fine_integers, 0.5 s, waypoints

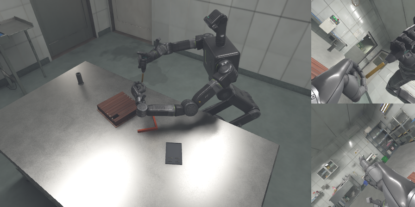R 574 200 383, -2 100 0, 99 2 16, 0, tips 65 95 80, 22 44 70, 5 43 70, -11 40 70, -29 46 72. L 599 128 194, -52 -85 4, -84 50 -23, 0, tips 18 -39 106, 19 -52 108, 6 -44 64, -11 -42 57, -22 -42 52. Base. Camera 639 1269 1059, -9 -73 -68, -99 11 1
57423,19968,38341,-11113,-13389,-13073,0,6541,9488,7991,2245,4396,7037,494,4268,7044,-1126,4012,6957,-2893,4597,7212,59882,12835,19434,6261,-14880,9866,0,1751,-3914,10630,1914,-5165,10755,636,-4420,6450,-1053,-4247,5724,-2198,-4168,5210,0,0,0

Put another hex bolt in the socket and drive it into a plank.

57399,19958,38369,-11149,-13489,-13039,0,6427,9546,8003,2229,4469,6738,497,4338,6666,-1135,4110,6646,-2907,4621,7102,60072,12675,17675,6313,-14922,9842,55,1793,-4325,10395,2004,-4838,10546,632,-4426,6449,-1069,-4261,5703,-2160,-4170,5203,4,7,-3
